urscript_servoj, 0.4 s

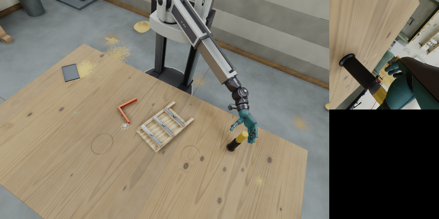R joints -64 73 250 -91 -28 3, 557 723 123, 99 -5 -14, 1 97 -23, 93, tips 15 -10 122, 21 103 119, 4 105 123, -12 106 119, -28 102 98. Torso joints 660. Base. Camera 1120 509 943, -50 -21 -84, -49 87 7
servoj([-1.1111, 1.2809, 0.250, -1.5820, -0.4915, 0.0460])
rq_move(0)
set_thumb([0.015, -0.010, 0.122])
set_index([0.021, 0.103, 0.119])
set_middle([0.004, 0.105, 0.123])
set_ring([-0.012, 0.106, 0.119])
set_little([-0.028, 0.102, 0.098])
set_torso([0.660])
set_base([0.000, 0.000, 0.0000])

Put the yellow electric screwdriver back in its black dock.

servoj([-1.1426, 1.2768, 0.242, -1.5784, -0.5233, 0.0531])
set_index([0.021, 0.104, 0.119])
set_ring([-0.012, 0.107, 0.120])
set_base([0.000, 0.000, 0.0001])
